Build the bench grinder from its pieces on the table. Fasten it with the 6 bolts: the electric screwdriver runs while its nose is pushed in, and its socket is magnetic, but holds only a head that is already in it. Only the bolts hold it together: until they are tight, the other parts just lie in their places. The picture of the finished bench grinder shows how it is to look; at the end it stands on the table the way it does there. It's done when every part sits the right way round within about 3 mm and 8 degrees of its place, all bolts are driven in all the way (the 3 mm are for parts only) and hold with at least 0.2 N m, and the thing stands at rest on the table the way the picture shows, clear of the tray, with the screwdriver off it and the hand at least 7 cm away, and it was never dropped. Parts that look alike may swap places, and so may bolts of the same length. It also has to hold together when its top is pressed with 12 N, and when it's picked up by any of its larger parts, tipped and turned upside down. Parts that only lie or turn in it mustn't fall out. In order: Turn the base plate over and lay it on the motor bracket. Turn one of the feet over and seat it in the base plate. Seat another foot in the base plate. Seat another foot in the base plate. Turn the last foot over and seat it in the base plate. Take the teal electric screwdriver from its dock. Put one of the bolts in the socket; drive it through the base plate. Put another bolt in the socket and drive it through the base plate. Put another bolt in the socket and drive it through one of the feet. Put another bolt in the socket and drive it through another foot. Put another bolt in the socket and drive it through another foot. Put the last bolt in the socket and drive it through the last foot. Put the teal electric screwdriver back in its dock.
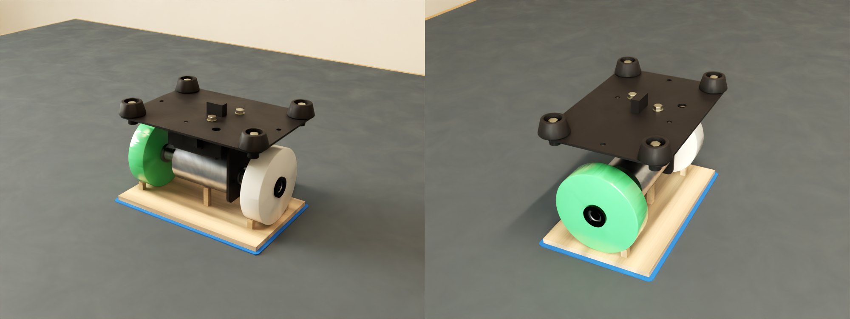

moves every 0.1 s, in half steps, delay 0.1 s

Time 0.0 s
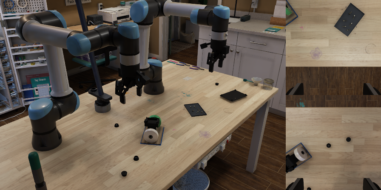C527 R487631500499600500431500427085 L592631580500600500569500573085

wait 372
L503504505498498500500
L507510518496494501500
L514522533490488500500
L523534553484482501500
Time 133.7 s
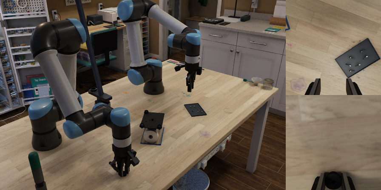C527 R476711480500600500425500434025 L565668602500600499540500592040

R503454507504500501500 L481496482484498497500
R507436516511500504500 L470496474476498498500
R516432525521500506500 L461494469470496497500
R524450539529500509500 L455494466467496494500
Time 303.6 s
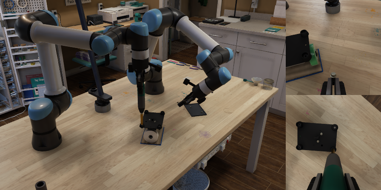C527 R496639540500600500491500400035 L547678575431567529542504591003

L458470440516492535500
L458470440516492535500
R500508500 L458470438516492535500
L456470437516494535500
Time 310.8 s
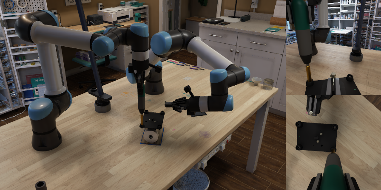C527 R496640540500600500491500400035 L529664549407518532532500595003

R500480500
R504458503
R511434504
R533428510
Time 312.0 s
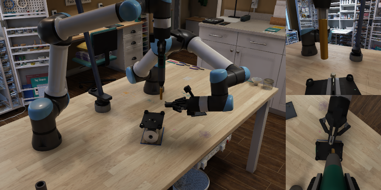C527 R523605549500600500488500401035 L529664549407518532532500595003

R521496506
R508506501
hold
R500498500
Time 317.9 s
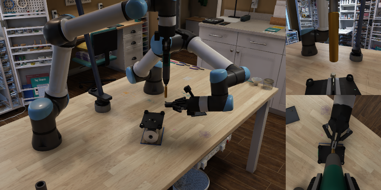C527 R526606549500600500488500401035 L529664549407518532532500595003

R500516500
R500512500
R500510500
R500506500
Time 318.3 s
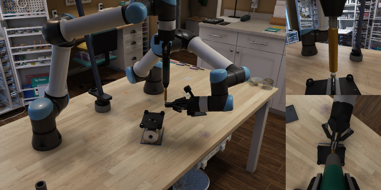C527 R526611549500600500488500401035 L529664549407518532532500595003

R500502500
R500500500
R500500500500498500500
R500500500500490502500 L500498500
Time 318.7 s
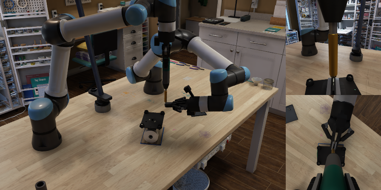C527 R526612549501600500488500401035 L529664549407518532532500595003

R500500500500484502500
R500500500500482500500
R500498500500480500500
R500498500500480500500
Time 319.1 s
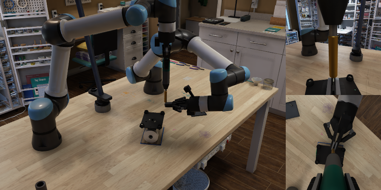C527 R526612549500600500500500400035 L528664549407518532532500595003

R500498500500486500500
R500498500500500500500
R500500500500514502500
R500498500500520500500
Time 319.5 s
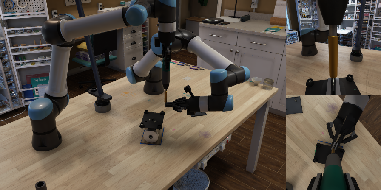C527 R526612549500600500507500400035 L529664549407518532532500595002

R500498500500518500500
hold
R500500500
hold
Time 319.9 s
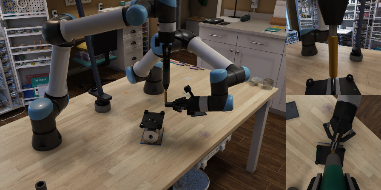C527 R526612549500600500495500400035 L529664549407519532532500595003

hold
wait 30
L500500500500500502514
L500500500500500502507
hold
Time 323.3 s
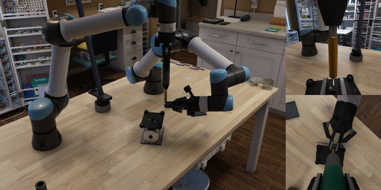C527 R526613549500600500496500400035 L529664549407518532532500595016

hold
R498490502 L506500499
R495480503 L521496494
R485484516 L537498496503496496500
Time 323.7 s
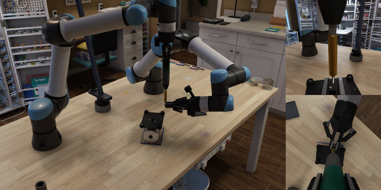C527 R525611550500600500495500400035 L531664548407518532532500595013

R465506534 L547504508508490489500
R448528552 L544510524511482484500
R441538559 L532516538514476480500
R436542564 L522520547514474478500
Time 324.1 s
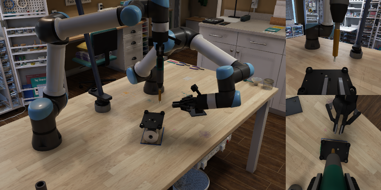C527 R517615558500600500495500400035 L539666551406524524522492597013

R434542563 L520522548514474476500
R441544557 L520522548514474476500
R458550541 L520522548514474476500
R473550528 L522522551517474475500
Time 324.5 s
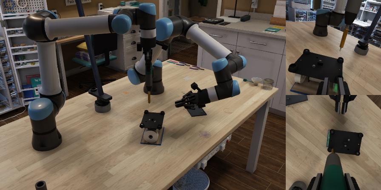C527 R504625570501600500495500400035 L543671562407536509501478598013

R487540514 L522522551517474475500
R497522504 L522524549515474474500
R500508500 L520524548515474474500
R500500500 L520522550515474474500
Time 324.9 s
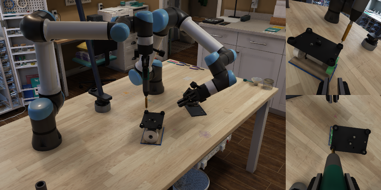C527 R502633573500600500496500400035 L548676573414551496477469592013

L520520550515474474500
L522522549516474476500
L522524551517474475500
L520524550517474475500
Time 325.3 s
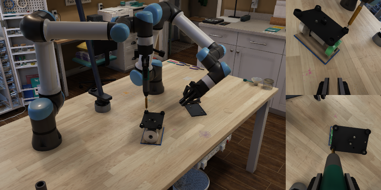C527 R502633573500600500496500400035 L552681583425565488455464581013

L519522552517474475500
L522522551516474476500
L522522549514474476500
L522522549516474476500
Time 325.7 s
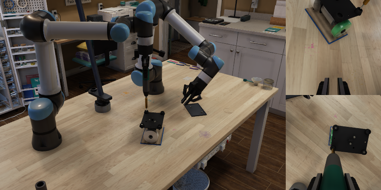C527 R502633573500600500496500400035 L557686595441579483433464565013

L522522551516474476500
L522524551517474475500
L522522549517476475500
L522522551516476476500
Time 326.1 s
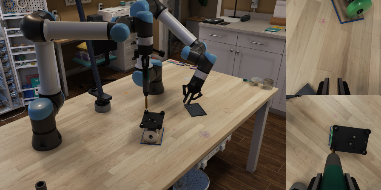C527 R502633573500600500496500400035 L561691605459589482416470546013

L522522551516474476500
L522522551516474476500
L523522553518474477500
L523522555518474477500
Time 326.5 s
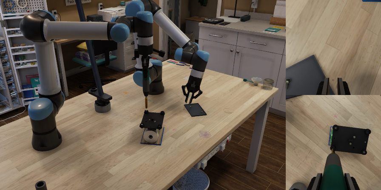C527 R502633573500600500496500400035 L566696617477596487405481525013

L521522553518474477500
L522524551516476476500
L520528546516478478500
L514532535513484484500
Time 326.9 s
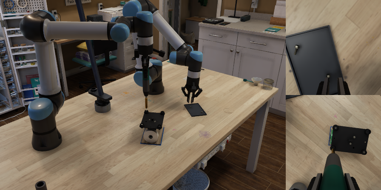C527 R502633573500600500496500400035 L570701628494600496400495505013

L507534518508492491500
L503528505
L500516500
hold
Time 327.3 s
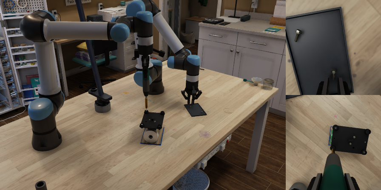C527 R502633573500600500496500400035 L572708631500600500400500499013

hold
hold
hold
hold
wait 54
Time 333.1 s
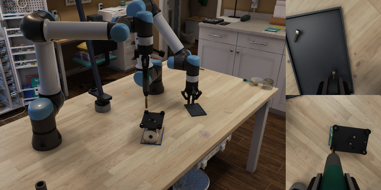C527 R502633573500600500496500400035 L572708631500600500400500499013

hold
R500502500 L500504500
R500506502 L500510500
R500506502 L498512500
R500504500 L498510500
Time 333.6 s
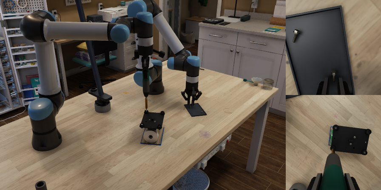C527 R502634573500600500496500400035 L572709631500600500400500499013

R498502500 L500508500
R500502500 L500506502
R500500500
R500500500
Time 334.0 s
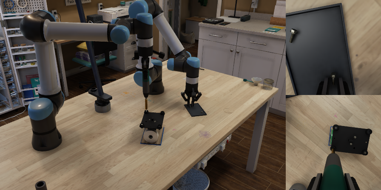C527 R502635573500600500496500400035 L572710631500600500400500499013

hold
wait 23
L500500500500498500487
R500500500
R500502500 L500500500500500500500
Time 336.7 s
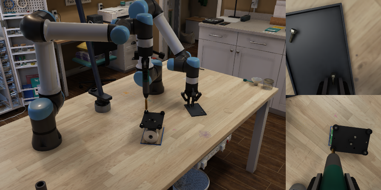C527 R502636573500600500496500400035 L572710631500600500400500499005

R500504500
R500504500
R500504500
R500502500
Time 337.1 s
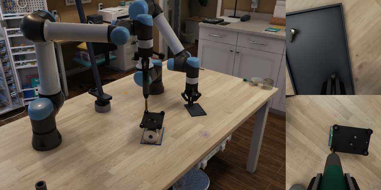C527 R502637573500600500496500400035 L572710631500600500400500499003

R500502500
R500502500
hold
hold
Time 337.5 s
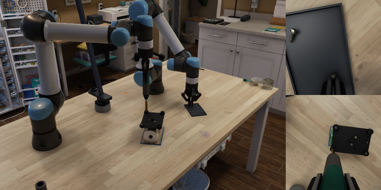C527 R502638573500600500496500400035 L572710631500600500400500499003

hold
hold
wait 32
L500496500
R500502500 L500482500
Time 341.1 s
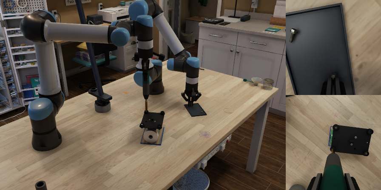C527 R502638573500600500496500400035 L572710631500600500400500499003

R500506500 L499464496498502502500
R500510500 L495446485493508505500
R500510500 L490444474488512510500
L488460463481518517500
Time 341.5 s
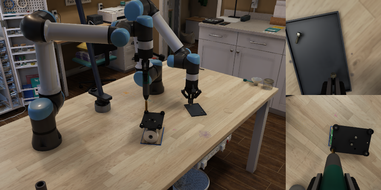C527 R502638573500600500496500400035 L571703630499600498400499501003

L487476457476522520500
R500506500500502500500 L486484455474522520500
L484484454474522520500
L486484455474522520500
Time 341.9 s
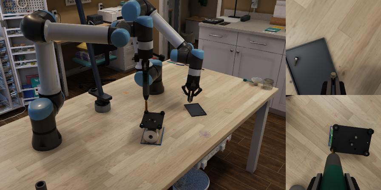C527 R502639573500600500495500400035 L568697621486598484402489517003

R500506500 L486484455474524520500
R500508500 L484486454474524522500
L484486454474522522500
L486484455474522520500
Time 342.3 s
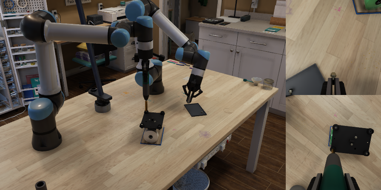C527 R502639573500600500495500400035 L565693612468590470409480536003

L486482455474522520500
L486482455474524520500
L486484455474524520500
R500508500 L486484455474522522500
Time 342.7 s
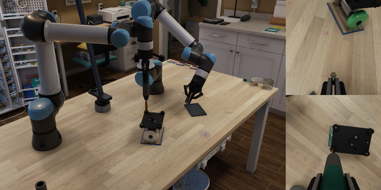C527 R502639573500600500495500400035 L562689602451579462420477555003

L486484455474522522500
L485484457474522520500
L485484457474522520500
R500508500 L484482454474524522500
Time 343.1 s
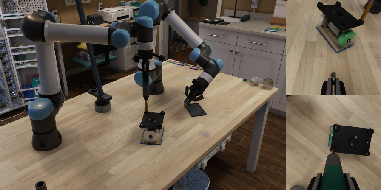C527 R502639573500600500495500400035 L559686593435563458433478571003

L486484455474524522500
L485484457474524520500
L485484457476522520500
L485484457476522522500
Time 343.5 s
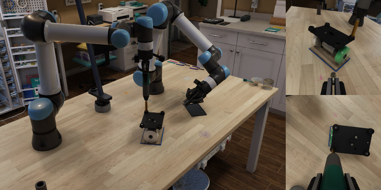C527 R502639573500600500495500400035 L555682583420546461450485585003

L487484459476524522500
R502508500 L487486461476522520500
L488488465479518517500
R500508500 L492492476485512514500
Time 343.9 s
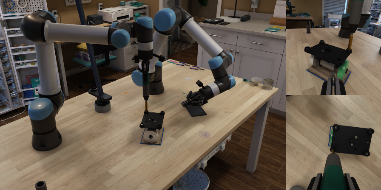C527 R502640573500600500495500400035 L553678574409528469466495594003

L495496485490508508500
L497500491495504505500
hold
hold
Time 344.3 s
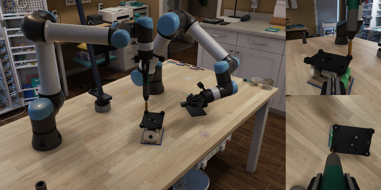C527 R502640573500600500495500400035 L551677571406519473473500596003

hold
hold
hold
hold
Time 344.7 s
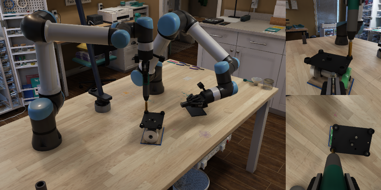C527 R502640573500600500495500400035 L551677571406519473472500596003

hold
hold
hold
hold
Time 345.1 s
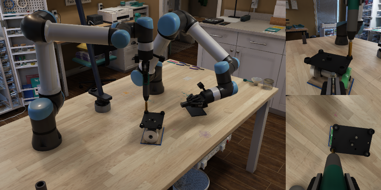C527 R502640573500600500496500400035 L551677571406519473472500596003

hold
hold
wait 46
R500504500
R500492500
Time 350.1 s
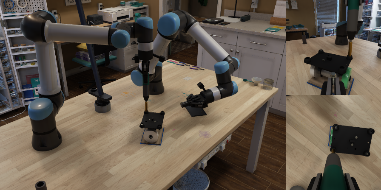C527 R502640573500600500495500400035 L551677571406519473472500596003

R502476500
R513454498
R529434497
R560440494500502500500
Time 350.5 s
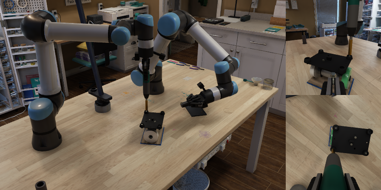C527 R503635573500600500495500400035 L551677571406519473472500596003

R587458493500504500500
R599466491500506500500
R599466493500506500500
R601466493500506498500
